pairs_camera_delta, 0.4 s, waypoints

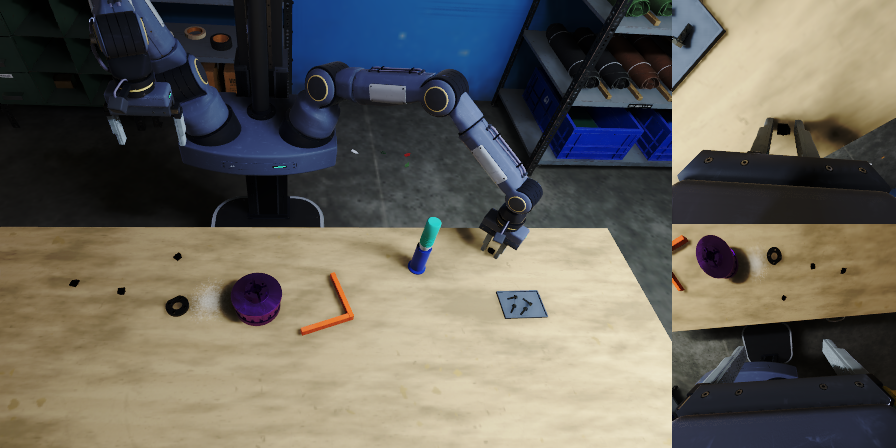R -380 -178 927, -8 63 77, -99 0 -10, 110. L 433 73 1251, -8 63 77, -77 -53 35, 29. Base. Camera 987, 8 -63 -77

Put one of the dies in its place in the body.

R: position x=+0 y=+0 z=+0 | L: position x=+0 y=-1 z=-1 rotation rx=+0.1 ry=+0.0 rz=+0.0 grip=-16 | base forward=+0 left=+0 turn_left=+0.0
